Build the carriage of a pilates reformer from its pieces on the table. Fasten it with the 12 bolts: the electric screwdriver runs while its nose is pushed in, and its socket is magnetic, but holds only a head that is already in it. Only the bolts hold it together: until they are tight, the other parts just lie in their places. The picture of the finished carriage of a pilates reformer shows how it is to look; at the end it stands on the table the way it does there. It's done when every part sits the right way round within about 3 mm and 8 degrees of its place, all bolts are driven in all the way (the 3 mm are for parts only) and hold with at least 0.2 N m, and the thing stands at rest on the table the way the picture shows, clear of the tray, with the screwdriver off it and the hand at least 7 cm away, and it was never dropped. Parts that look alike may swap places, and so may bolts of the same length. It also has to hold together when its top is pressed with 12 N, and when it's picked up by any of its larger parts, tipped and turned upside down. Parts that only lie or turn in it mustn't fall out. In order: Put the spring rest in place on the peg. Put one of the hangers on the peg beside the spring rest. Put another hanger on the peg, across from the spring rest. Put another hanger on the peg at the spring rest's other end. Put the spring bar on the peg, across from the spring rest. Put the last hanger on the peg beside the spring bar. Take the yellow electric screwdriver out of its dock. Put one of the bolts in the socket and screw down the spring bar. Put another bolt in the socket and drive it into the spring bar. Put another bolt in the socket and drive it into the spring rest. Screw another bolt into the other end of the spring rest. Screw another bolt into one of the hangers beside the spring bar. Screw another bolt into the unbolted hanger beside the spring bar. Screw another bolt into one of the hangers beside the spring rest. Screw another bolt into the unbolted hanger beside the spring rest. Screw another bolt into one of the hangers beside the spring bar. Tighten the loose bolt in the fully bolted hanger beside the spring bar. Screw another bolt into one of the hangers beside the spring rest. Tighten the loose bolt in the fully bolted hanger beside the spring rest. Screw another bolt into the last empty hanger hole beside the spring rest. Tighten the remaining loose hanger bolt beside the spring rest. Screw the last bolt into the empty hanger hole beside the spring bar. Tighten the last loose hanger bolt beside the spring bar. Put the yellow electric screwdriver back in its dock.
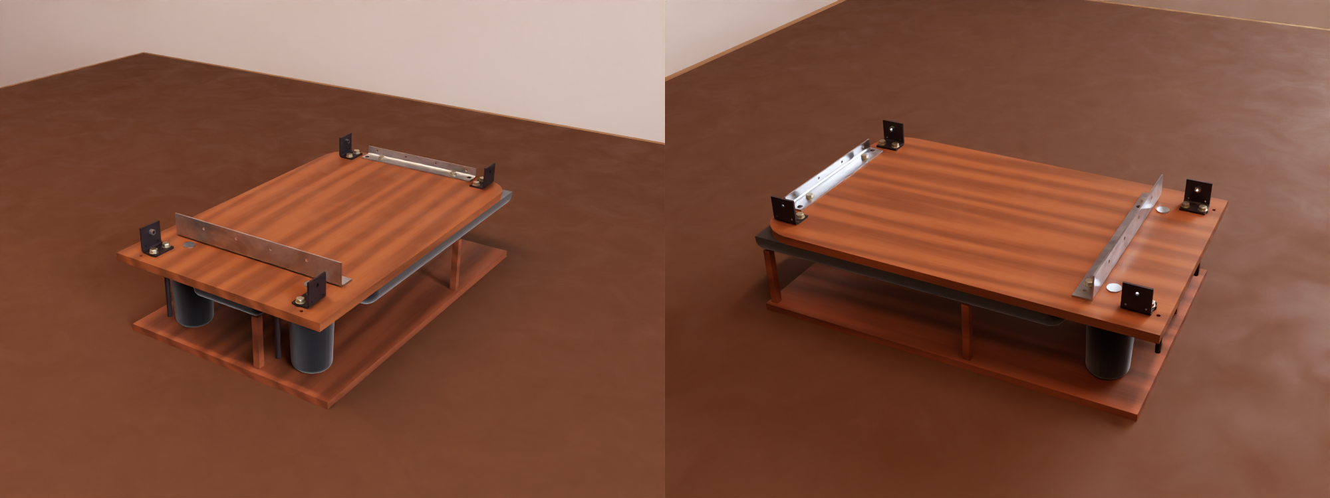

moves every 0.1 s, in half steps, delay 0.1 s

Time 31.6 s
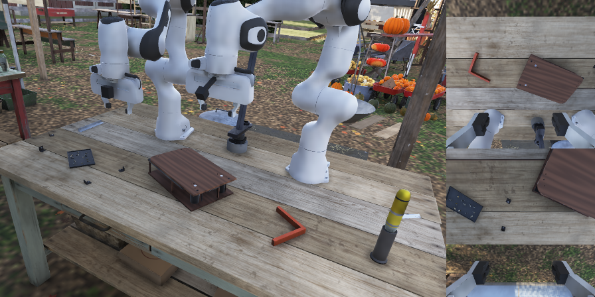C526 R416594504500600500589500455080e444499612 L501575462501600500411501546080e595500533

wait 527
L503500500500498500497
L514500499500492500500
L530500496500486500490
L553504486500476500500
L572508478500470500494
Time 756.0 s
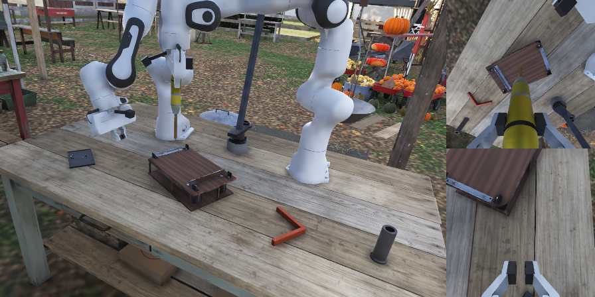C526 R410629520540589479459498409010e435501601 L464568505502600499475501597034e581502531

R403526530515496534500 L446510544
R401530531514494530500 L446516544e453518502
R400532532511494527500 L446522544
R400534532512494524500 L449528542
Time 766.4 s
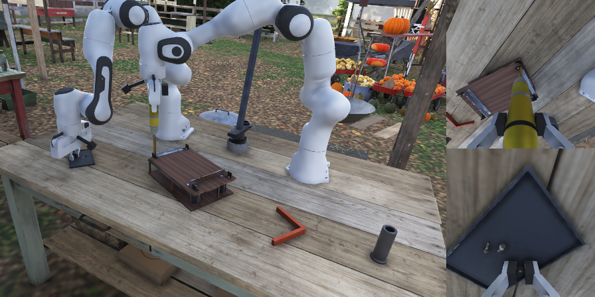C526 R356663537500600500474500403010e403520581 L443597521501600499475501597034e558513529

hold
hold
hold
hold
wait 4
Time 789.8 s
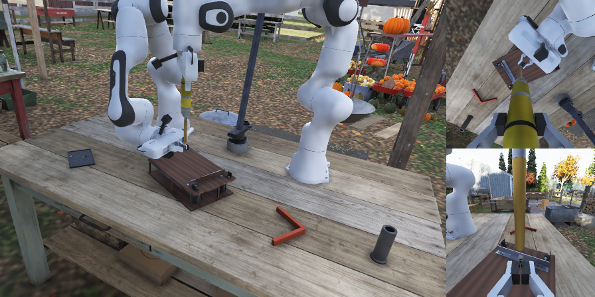C526 R475622495589499455455499411002e421516573 L475568496501600499475501597034e588501532

R503488497500500500509
R502492499500500500509
R500492500500500500509
R501492502500500500509
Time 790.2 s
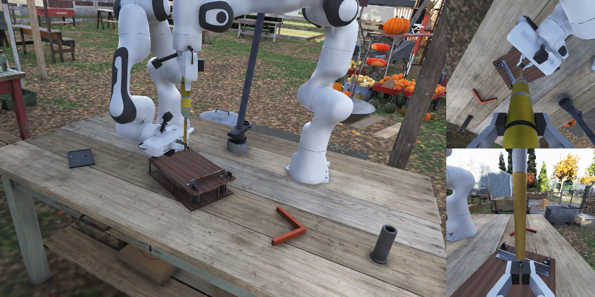C526 R476619495589500455455500411003e422514575 L475567496502600499475501597034e588501532

R500492500500500500509
R500492500
hold
hold
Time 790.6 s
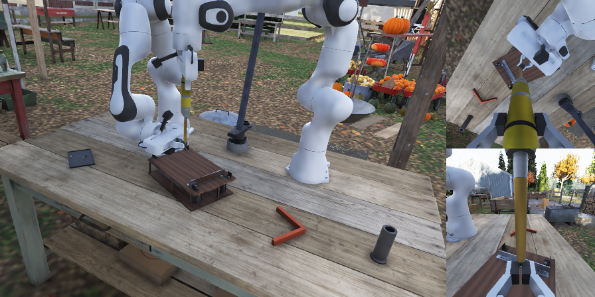C526 R476618495589500455455500411003e423513576 L475567496502600499475501597034e588501532

R502498499
hold
R500498500500500500490
R498502501
R496506501
hold
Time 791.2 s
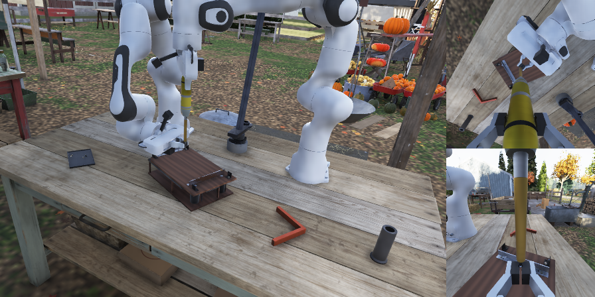C526 R476618495589500455455499411002e423513576 L475567496502600499475501597034e588501532

hold
R498498501
R498496501
R500494500
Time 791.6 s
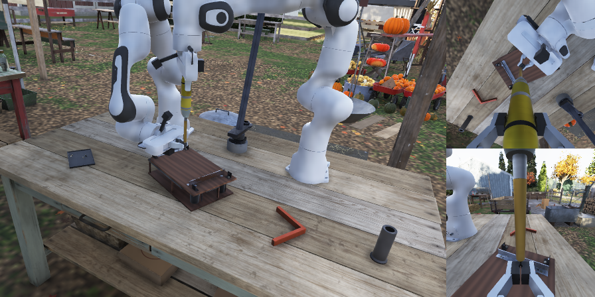C526 R475619495589500455455500411002e423514576 L475568496501600499475501597034e588501532

R500492500
R500490500
R500488500
R500490500
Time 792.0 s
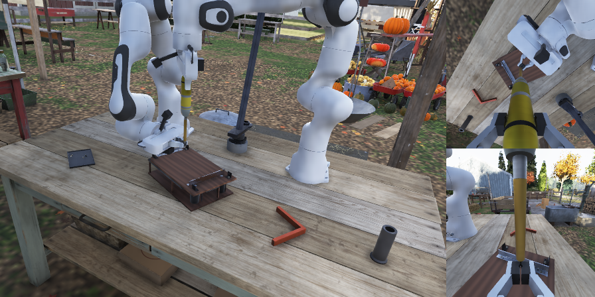C526 R475618495589500455455500411002e424513577 L475567496501600499475501597034e589501532

hold
hold
hold
R500500500
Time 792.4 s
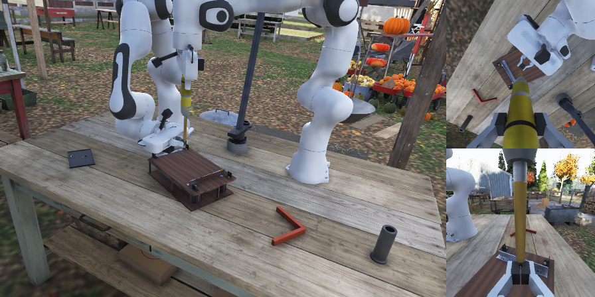C526 R475617495589500455455500411001e424512578 L475567496501600499475501597034e589501532

R500502500
R500502500
L500504500
hold
